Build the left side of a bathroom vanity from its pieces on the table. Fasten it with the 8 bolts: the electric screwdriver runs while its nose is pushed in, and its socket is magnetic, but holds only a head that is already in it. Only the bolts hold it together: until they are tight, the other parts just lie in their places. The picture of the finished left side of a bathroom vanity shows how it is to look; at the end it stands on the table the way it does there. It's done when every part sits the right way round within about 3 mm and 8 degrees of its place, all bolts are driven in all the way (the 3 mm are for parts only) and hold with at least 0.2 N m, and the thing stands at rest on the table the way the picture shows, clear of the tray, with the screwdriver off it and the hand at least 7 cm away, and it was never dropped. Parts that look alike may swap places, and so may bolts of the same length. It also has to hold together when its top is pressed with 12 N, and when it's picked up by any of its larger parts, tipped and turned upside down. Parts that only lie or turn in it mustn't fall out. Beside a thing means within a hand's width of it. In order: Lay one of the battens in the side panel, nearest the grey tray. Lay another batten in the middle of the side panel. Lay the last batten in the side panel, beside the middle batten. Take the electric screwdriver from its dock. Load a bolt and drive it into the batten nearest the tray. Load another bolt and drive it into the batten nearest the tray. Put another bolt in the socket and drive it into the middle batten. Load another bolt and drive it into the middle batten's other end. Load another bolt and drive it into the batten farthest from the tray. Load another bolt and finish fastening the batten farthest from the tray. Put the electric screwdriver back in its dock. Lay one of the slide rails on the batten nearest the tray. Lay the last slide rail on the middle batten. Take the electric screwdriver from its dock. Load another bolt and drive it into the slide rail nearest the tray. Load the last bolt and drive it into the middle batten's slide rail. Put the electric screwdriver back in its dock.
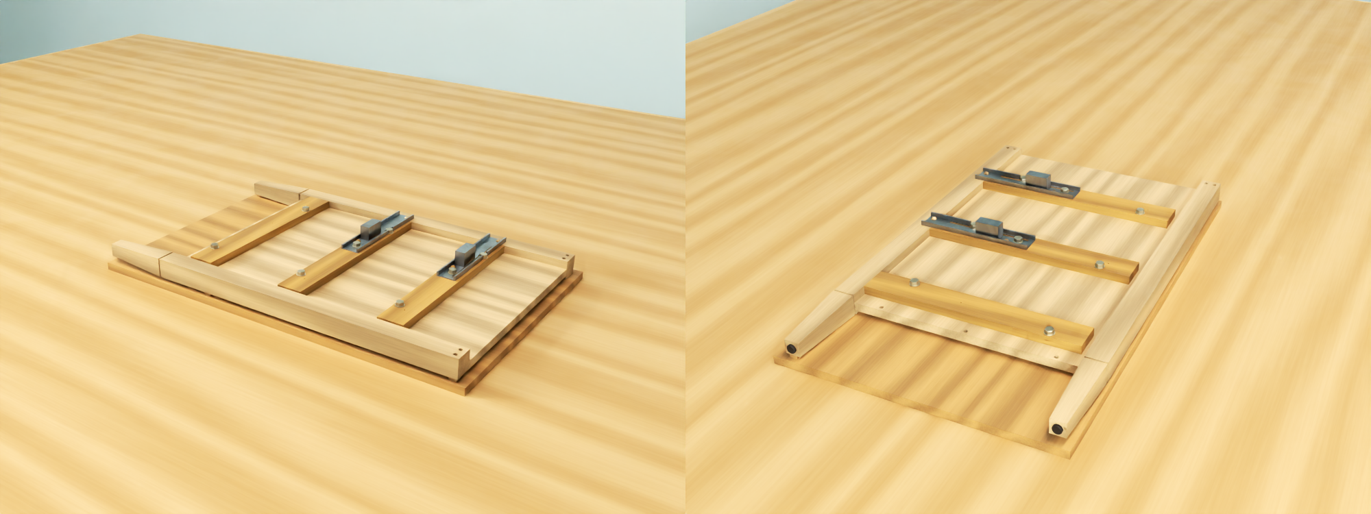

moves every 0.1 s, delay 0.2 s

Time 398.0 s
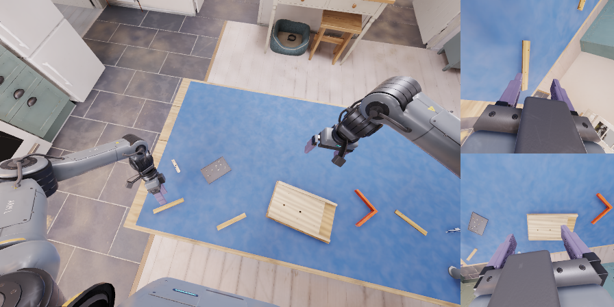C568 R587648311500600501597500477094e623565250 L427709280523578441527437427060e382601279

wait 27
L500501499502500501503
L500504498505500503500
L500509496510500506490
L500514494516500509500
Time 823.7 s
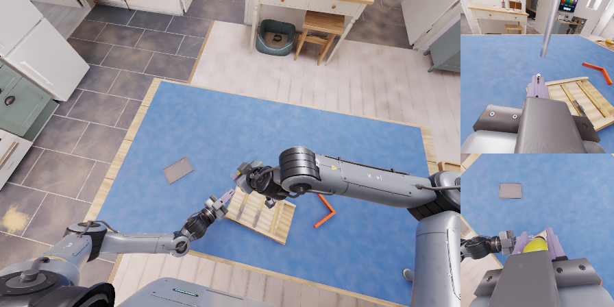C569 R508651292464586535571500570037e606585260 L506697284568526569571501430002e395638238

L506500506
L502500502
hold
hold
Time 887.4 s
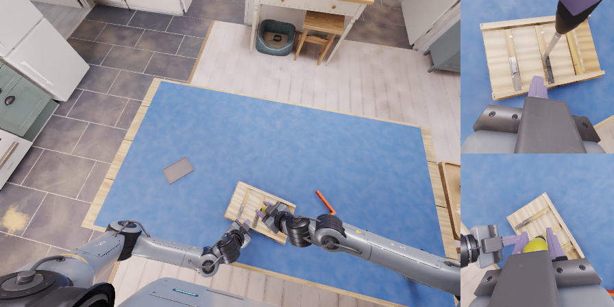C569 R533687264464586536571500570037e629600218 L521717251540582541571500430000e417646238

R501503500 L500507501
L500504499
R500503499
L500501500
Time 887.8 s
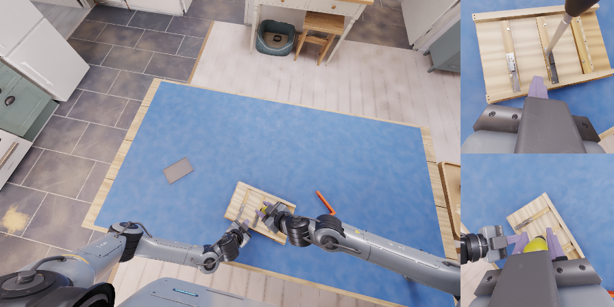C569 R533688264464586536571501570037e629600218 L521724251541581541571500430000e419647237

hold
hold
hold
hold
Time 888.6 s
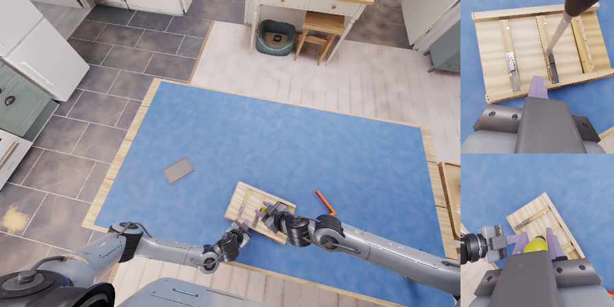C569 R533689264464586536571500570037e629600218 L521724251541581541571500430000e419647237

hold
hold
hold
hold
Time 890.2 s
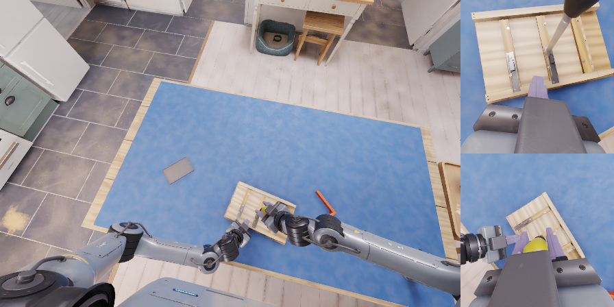C569 R533689264464586536571500570037e629600218 L521724251541581541571500430000e419647237

R500503499
hold
hold
hold
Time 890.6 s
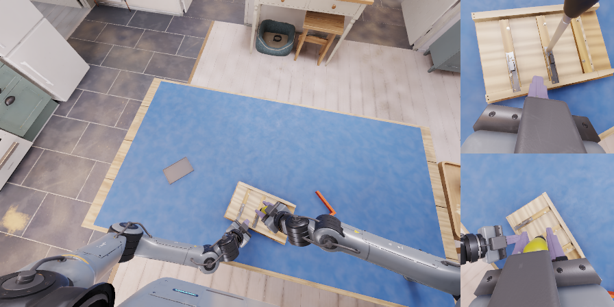C569 R533689264464586536571500570037e629600218 L521724251541581541571500430000e419647237

R501503500
hold
R500503500
hold
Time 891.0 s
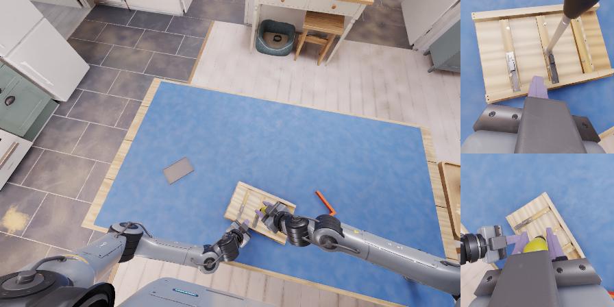C569 R533689264464586536571500570037e629601218 L521724251541581541571500430000e419647237

R501504500
hold
hold
hold
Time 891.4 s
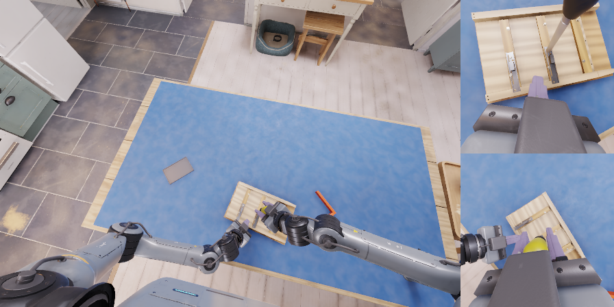C569 R533690264464586535571500570037e629601218 L521724251541581541571500430000e419647237

hold
hold
hold
hold
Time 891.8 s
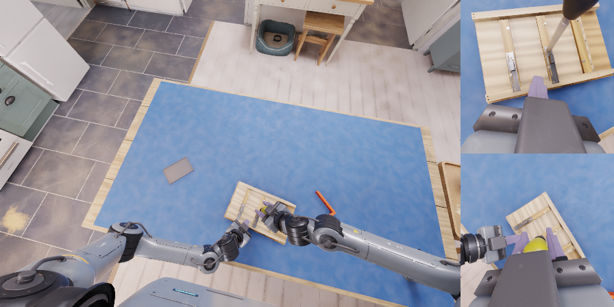C569 R533690264464586535571501570037e629601218 L521724251541581541571500430000e419647237

hold
hold
hold
hold
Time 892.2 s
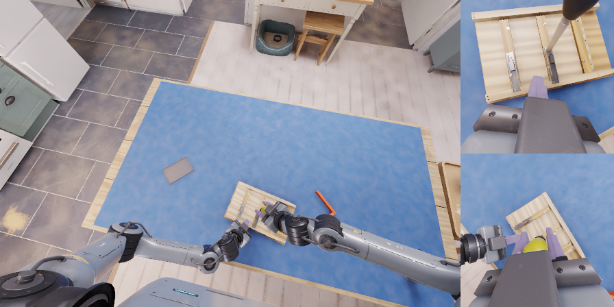C569 R533690264464586535571501570037e629601218 L521724251541581541571500430000e419647237

hold
hold
R501502500
hold
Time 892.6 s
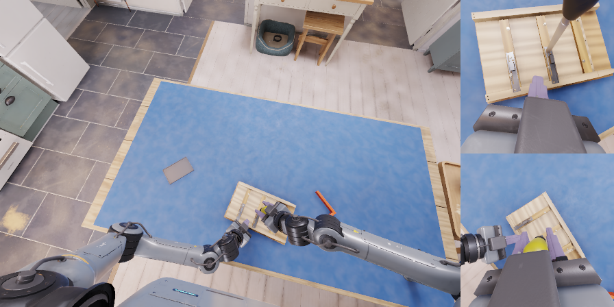C569 R533690264464586535570500571037e629601218 L521724251541581541571500430000e419647237

hold
hold
hold
hold
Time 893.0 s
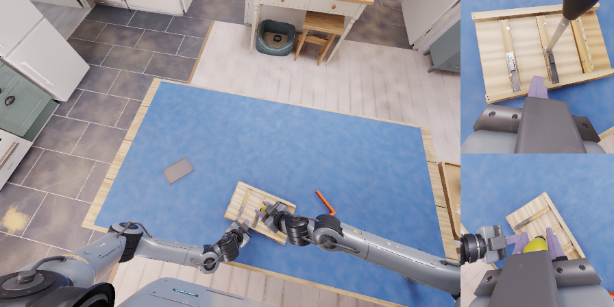C569 R533690264464586535571501570037e629601218 L521724251541581541571500430000e419647237

hold
hold
hold
hold
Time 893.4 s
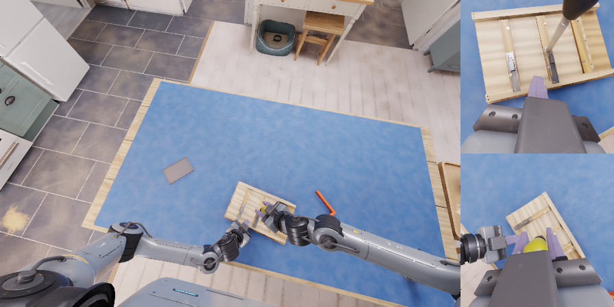C569 R533690264464586535571501570037e629601218 L521724251541581541571500430000e419647237

R500503500
hold
hold
R501503500
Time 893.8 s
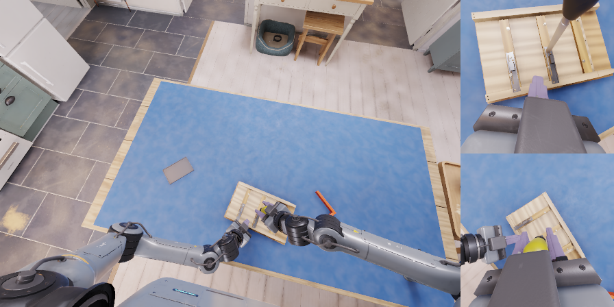C569 R533690264464586535571500571037e628601218 L521724251541581541571500430000e419647237

R501503499
hold
hold
hold
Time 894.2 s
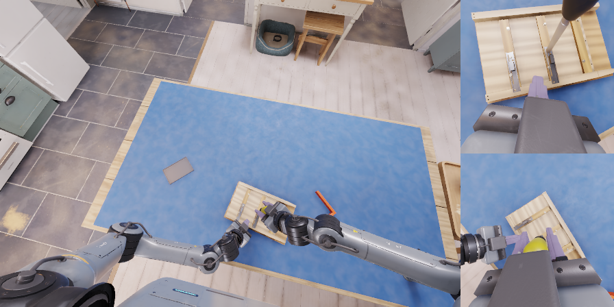C569 R533690264464586536571500570037e628601218 L521724251541581541571500430000e419647237

hold
R501504500
R501504499
hold
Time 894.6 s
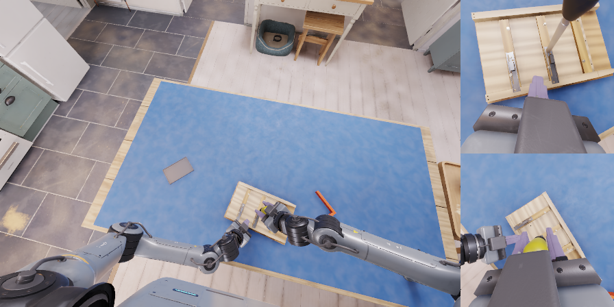C569 R533690264464586536571500570037e628601218 L521724251541581541571500430000e419647237

hold
hold
hold
hold
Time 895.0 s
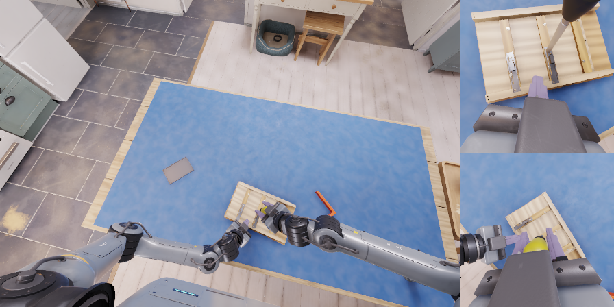C569 R533690264464586536571500570037e629601217 L521724251541581541571500430000e419647237

hold
hold
hold
hold
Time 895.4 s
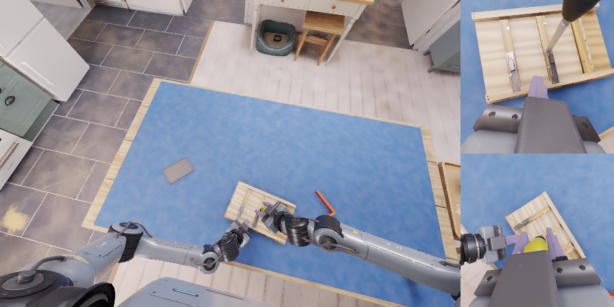C569 R533690264464586536571500570037e629601217 L521724251541581541571500430000e419647237

hold
hold
hold
hold
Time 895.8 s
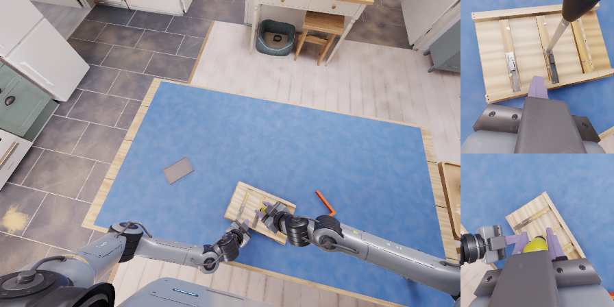C569 R533690264464586536571500570037e629601217 L521724251541581541571500430000e419647237

hold
hold
hold
hold
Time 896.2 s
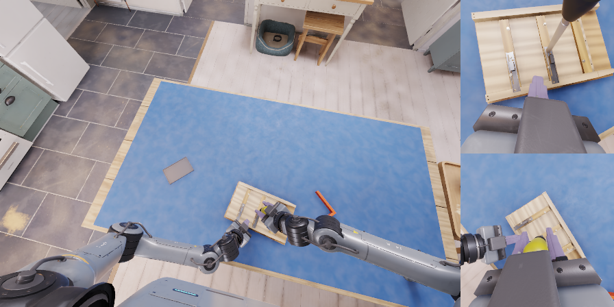C569 R533690264464586536571500570037e629601217 L521724251541581541571500430000e419647237

hold
hold
hold
hold
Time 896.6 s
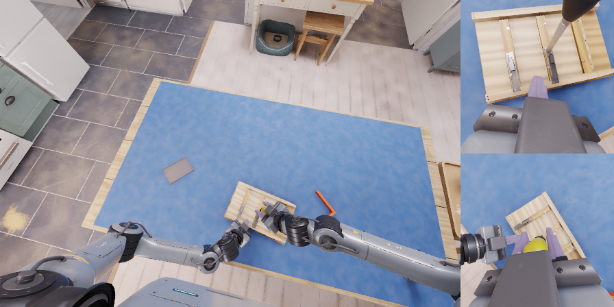C569 R533690264464586536571500570037e629601217 L521724251541581541571500430000e419647237

hold
hold
hold
hold
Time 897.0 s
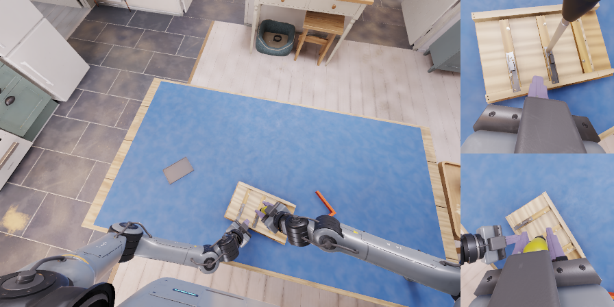C569 R533690264464586536571500570037e629601217 L521724251541581541571500430000e419647237

hold
hold
hold
hold
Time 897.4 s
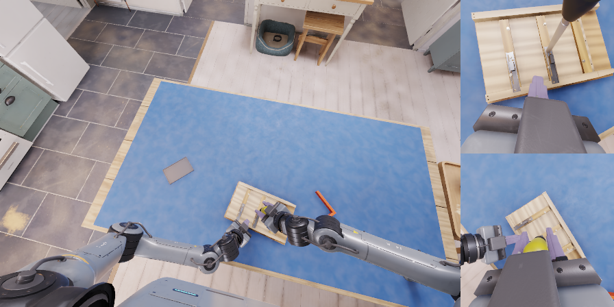C569 R533690264464586536571500570037e629601217 L521724251541581541571500430000e419647237

hold
hold
hold
hold
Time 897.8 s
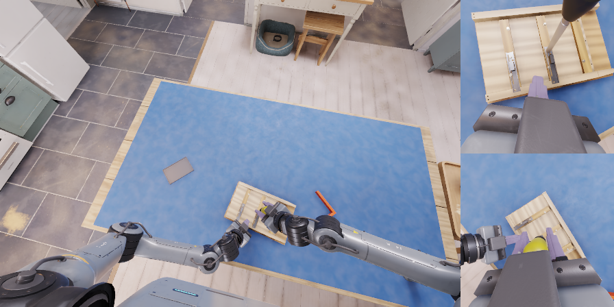C569 R533690264464586536571500570037e629601217 L521724251541581541571500430000e419647237

R501502499
R501499500
R501495500
R502492503
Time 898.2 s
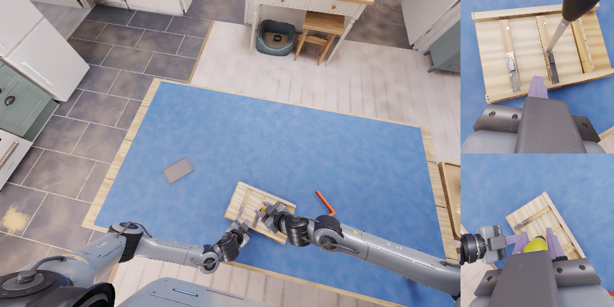C569 R533690264464586536571500570037e629601217 L521724251541581541571500430000e419647237

R503488507 L500500500
R505481512 L498497498
R508475516e505483509 L495491496500500500514
R509471519 L491482492500500500506
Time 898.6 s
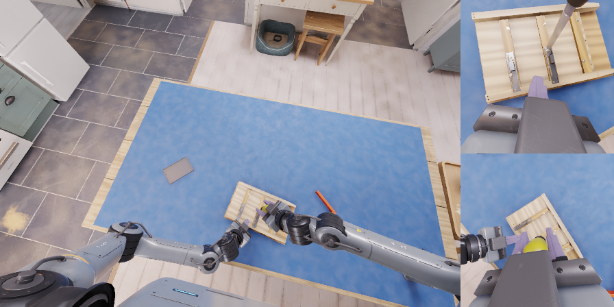C569 R534687265464586536571500570037e629599218 L521724251541581541571500430000e419647237

R509469520 L488474489501500500517
R509468520 L489467488
R510469519 L491462491500500500523e495495506
R510471519 L493457493
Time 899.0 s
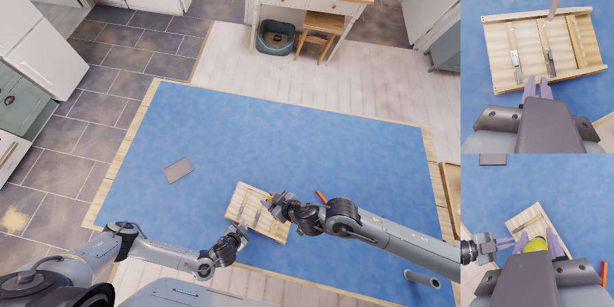C569 R538674273464586536571500570037e631591221 L517715247541581542571500430014e414646238

R508474518 L495455494500500500540
R506481513 L496456494500500500527e508505484
R505487509 L496459495501500501520e507508463
R502494504 L496469495e505507454
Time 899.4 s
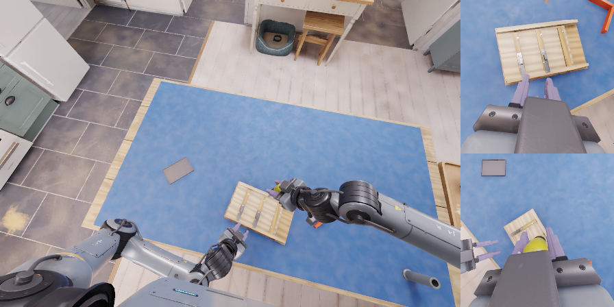C569 R542662281464586536571500570037e633584224 L514697243541581541571499430041e413645240

R501498502 L498480498e502504456
L499490501
Le500500489
R500499500
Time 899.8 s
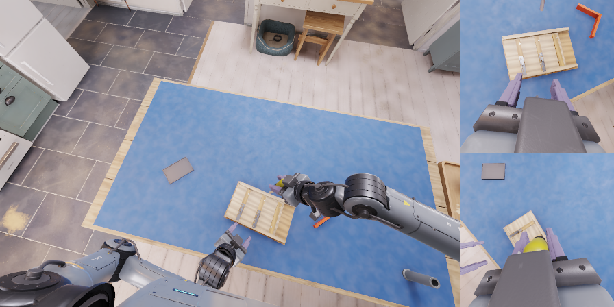C569 R543659284464586536571500570037e633582225 L512683241541582541571500429061e415647223

hold
hold
hold
hold
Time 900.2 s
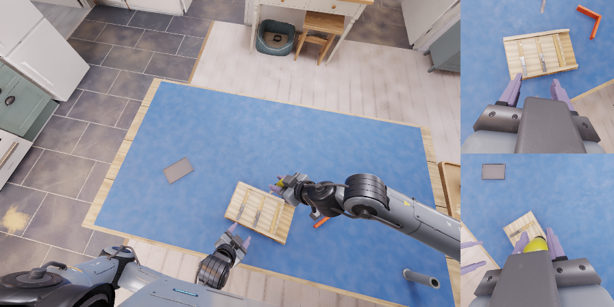C569 R543659284464586536571500570037e633582224 L512683242540581542571501430061e415647220

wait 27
B500499500
B498495500
B496488500
B494481500
B492474500
B490468500
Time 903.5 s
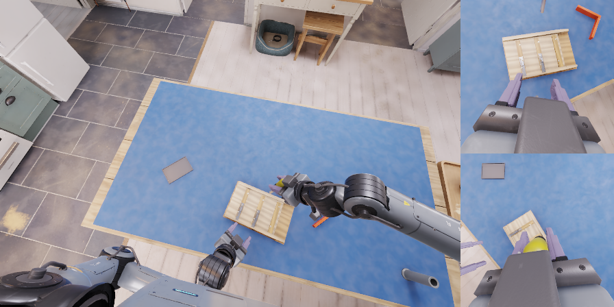C568 R542656281464586536570500571037e633579223 L512680239540581542572501430061e415644216

B488463500
B486458500
B485453500
B483448500
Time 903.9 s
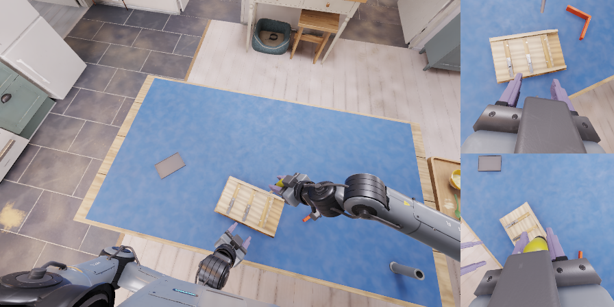C569 R543661281464586536571500571037e634585222 L513685238540581542572501430061e416650216

B482444500
B481441500
L500500500 B480438500
B479435500
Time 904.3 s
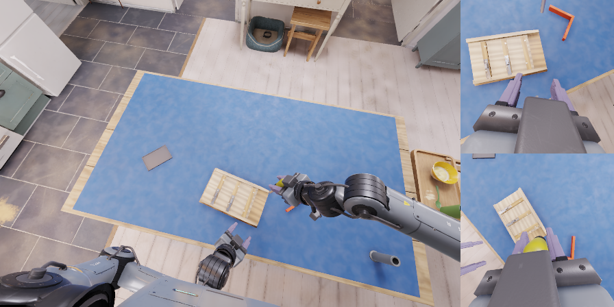C569 R547660277464586536571500570037e637584217 L516684235540581542571501430061e419649213

B479434501
B479433501
B478433500
B478433500
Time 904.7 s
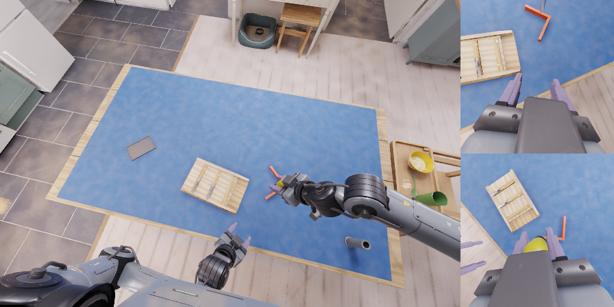C569 R546660281464586536571500570037e636584222 L516684239540581542571501429061e418649218

B479434500
B479436500
B480438500
B481441500
